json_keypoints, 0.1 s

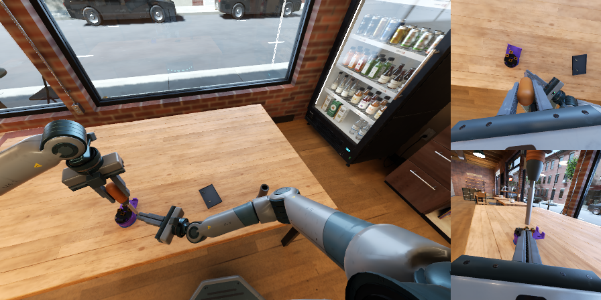R 453 302 83, 39 91 -13, 92 -39 -3, 3. L 453 310 264, 1 0 -100, 38 -93 0, 34. Base. Camera 135 -7 777, 68 -9 -73, -13 -99 0
{"right": {"points": [406.5, 192.8, 98.5, 442.5, 306.9, 83.5, 463.3, 298.0, 82.9]}, "left": {"points": [450.9, 309.6, 384.2, 463.0, 284.6, 264.3, 442.4, 335.0, 264.1]}, "base": [0.0, 0.0, 0.000]}

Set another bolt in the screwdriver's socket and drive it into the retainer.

{"right": {"points": [405.7, 195.5, 96.6, 442.8, 309.2, 83.0, 461.6, 301.3, 82.9]}, "left": {"points": [451.0, 309.4, 385.1, 461.3, 289.0, 265.2, 444.4, 330.1, 265.0]}}
